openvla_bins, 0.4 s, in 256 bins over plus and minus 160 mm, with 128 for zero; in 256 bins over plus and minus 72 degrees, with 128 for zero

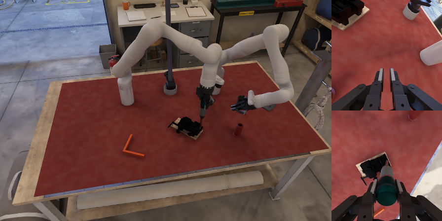R 210 -37 1192, 1 70 72, 50 62 -61, 34. L 440 -20 1383, -61 21 76, 19 -90 39, 12. Camera 1093, 0 -70 -71

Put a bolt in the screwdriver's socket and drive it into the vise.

127 130 130 128 128 128 1 193 112 152 129 137 97 36
